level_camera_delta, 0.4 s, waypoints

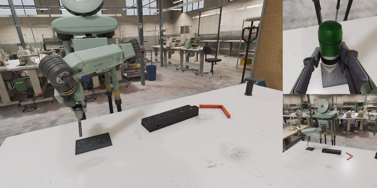R -280 264 612, -13 76 64, 98 -1 20, 37. Base. Camera 429, -2 34 94, 100 6 0

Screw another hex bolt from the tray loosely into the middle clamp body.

R499499500500500500484 B500548502
